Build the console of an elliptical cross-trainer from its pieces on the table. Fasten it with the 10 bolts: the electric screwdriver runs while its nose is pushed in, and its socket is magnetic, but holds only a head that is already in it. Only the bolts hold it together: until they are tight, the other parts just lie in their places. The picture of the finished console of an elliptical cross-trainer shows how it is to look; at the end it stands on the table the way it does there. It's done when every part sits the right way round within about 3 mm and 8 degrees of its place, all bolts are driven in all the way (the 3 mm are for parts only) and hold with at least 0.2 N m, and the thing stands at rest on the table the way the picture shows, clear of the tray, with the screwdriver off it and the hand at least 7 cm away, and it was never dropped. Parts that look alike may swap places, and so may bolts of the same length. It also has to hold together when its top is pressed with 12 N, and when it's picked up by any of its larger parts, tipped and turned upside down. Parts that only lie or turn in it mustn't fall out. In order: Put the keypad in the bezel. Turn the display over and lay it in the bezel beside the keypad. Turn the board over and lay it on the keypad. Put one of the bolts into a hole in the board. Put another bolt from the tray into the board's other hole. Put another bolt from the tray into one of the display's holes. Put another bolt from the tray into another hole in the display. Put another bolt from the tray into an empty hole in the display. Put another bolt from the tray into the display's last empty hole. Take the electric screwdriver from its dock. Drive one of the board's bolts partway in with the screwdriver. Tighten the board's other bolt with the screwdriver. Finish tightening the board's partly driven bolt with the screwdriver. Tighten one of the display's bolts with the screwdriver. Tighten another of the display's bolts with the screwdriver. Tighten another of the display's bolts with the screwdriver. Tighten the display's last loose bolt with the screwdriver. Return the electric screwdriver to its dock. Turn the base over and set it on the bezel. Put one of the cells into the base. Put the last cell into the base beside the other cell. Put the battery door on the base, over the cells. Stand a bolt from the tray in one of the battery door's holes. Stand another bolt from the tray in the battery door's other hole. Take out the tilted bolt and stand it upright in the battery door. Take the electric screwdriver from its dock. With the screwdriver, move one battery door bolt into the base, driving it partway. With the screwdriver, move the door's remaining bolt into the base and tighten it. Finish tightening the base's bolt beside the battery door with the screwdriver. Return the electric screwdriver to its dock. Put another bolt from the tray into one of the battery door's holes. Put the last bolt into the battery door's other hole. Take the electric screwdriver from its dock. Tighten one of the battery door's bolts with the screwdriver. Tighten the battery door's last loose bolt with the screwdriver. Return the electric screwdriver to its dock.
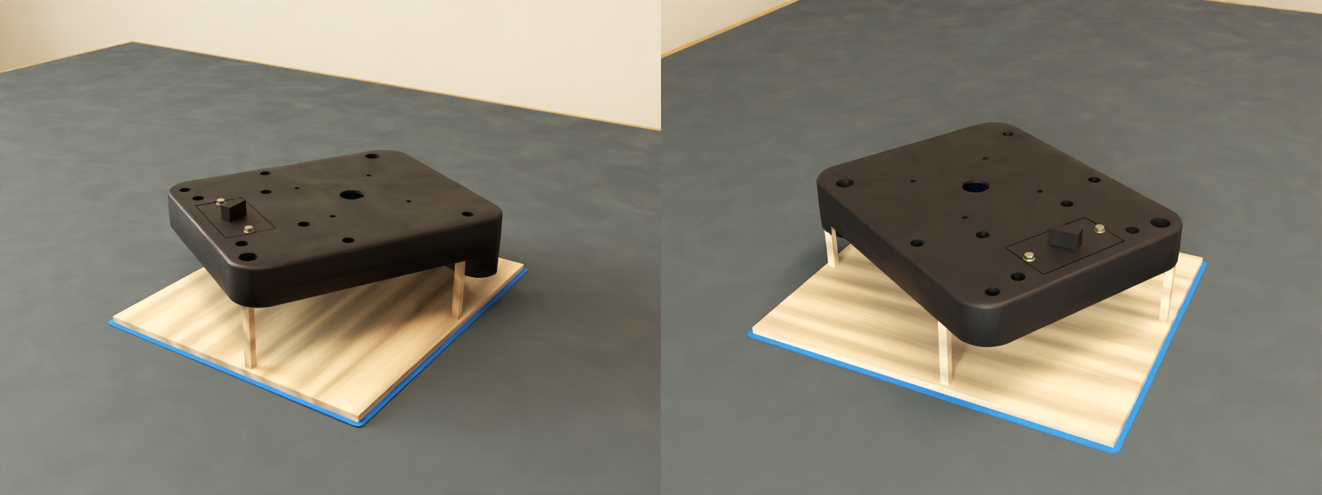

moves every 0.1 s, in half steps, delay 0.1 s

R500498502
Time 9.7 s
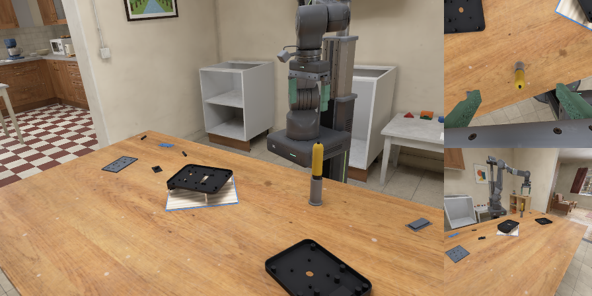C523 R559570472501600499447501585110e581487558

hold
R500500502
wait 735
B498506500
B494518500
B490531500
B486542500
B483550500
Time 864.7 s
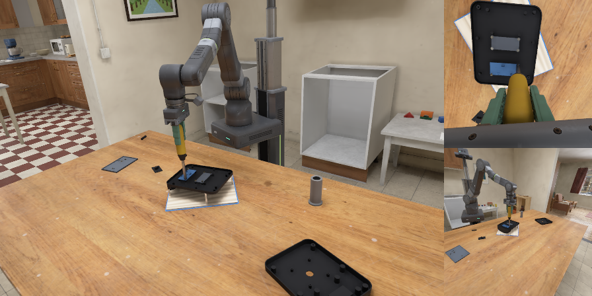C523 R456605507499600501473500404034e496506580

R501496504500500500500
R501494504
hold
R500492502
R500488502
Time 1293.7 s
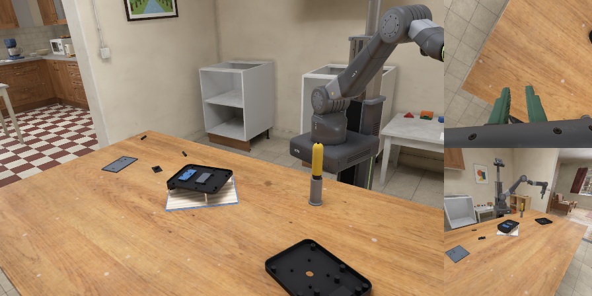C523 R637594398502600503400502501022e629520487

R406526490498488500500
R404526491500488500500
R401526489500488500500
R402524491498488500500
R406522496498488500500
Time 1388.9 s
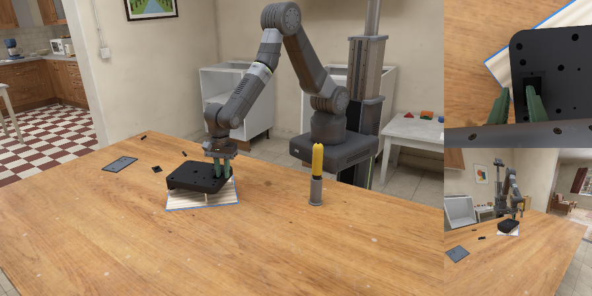C523 R491638500500600498408501540026e549511522

R465464571500482500500
R458470589500480500500
R457480595500478500500
R457490593502478500500
R460498591502480500500
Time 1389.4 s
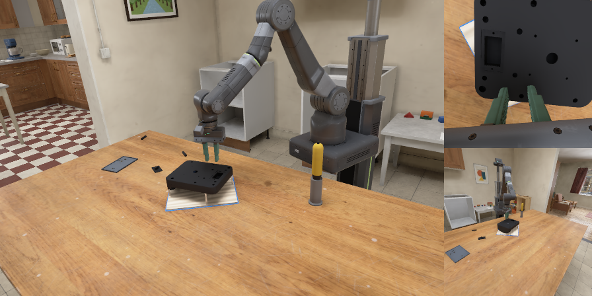C523 R480631522501600498403501522028e546508534

R456504590500482500500
R454506590500480500500
R456508590502478500500
R457508593502480500500
R455508594500480500500
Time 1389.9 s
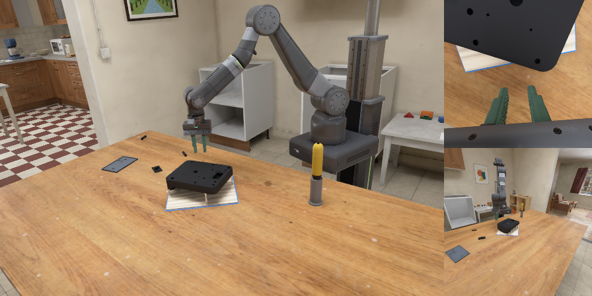C523 R467633547501600499400501503028e537511546

R451508598500480502500
R453510594500480502500
R458510591502478500500
R458514589502480500500
R458522589500482502500
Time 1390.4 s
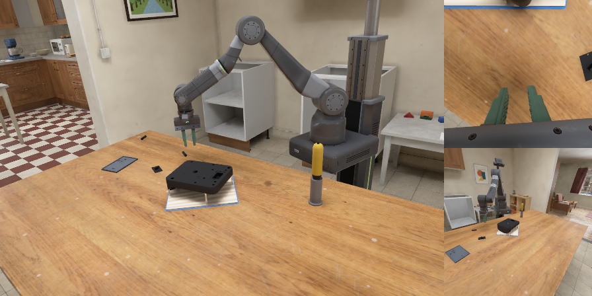C523 R454636573501600499402501482028e527519559

R460526587500480502500
R465530582502478500500
R472532564502480500500
R479532547500484502500
R487524530500490502500
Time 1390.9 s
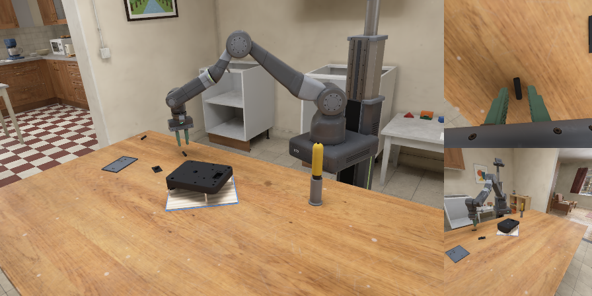C523 R443645595501600499407501464028e517532571

R495514517
R499504506
R502500500
hold
R502498498500498500500
hold
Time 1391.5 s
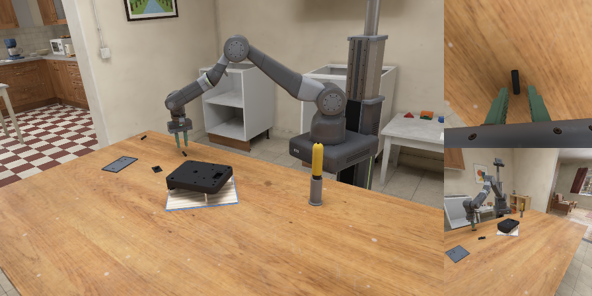C523 R442648598501600499408500461028e514536574

hold
hold
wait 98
R502510500
R504530501
R506538501
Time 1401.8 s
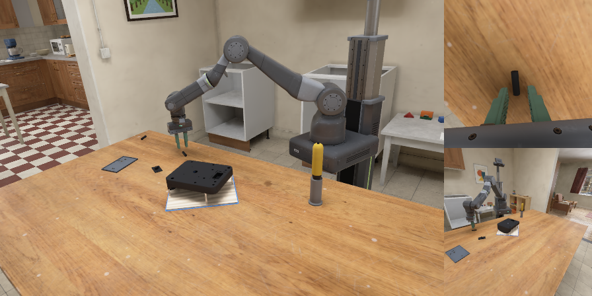C523 R442650598501600499408500460028e514537574

R506536503
R504526503
R502520500
R502510498
hold
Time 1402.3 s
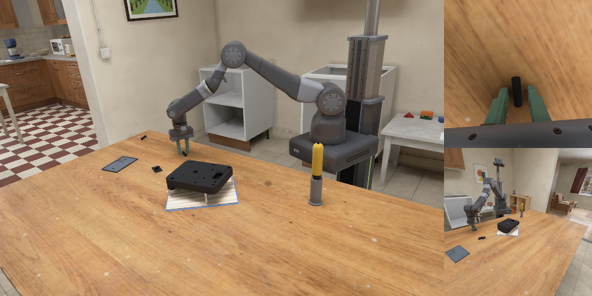C523 R442658599501600499408500461028e511542575

hold
R502496498500502500497
hold
hold
R502498500
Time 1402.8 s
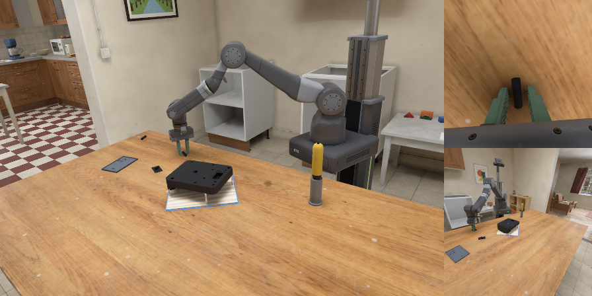C523 R443658598501600499408501461028e511542575

R502498500500500502497
hold
R502498500500500500497
hold
R502498500502500500497
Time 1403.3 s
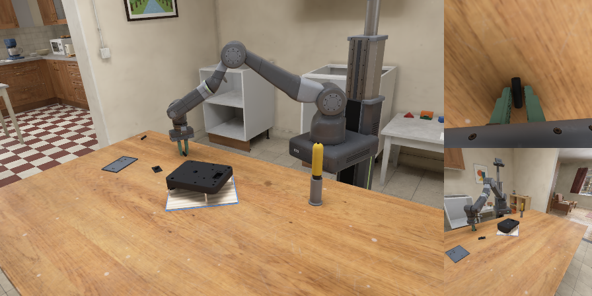C523 R442658599501600498408500461019e511542575

R502498498
R502498498500500500497
hold
R502498500500500500497
hold
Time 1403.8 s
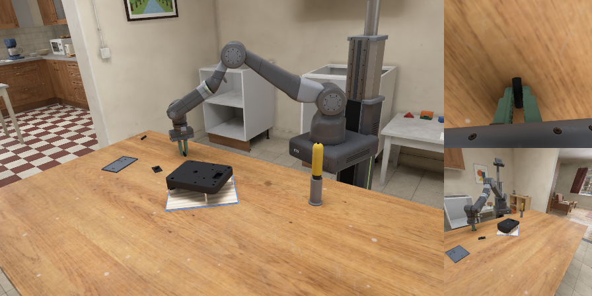C523 R442658599501600499408501461012e511542575

hold
R502498498500500500497
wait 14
R502494500
R504486501
R506478499500502502500
R507472495500506500500
R511462481500510500500
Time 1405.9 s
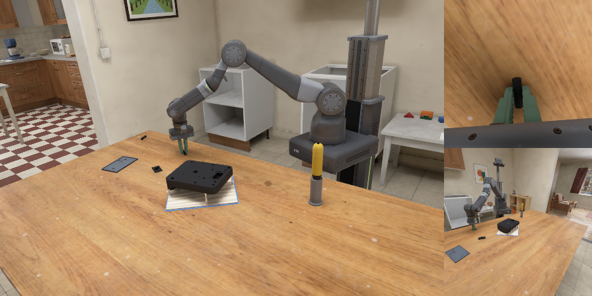C523 R443656598501600499408500462012e512540574

R521448457498512500500
R530438436498516500500
R536440425500522498500
R541448419500524498500
R543460416498522498500
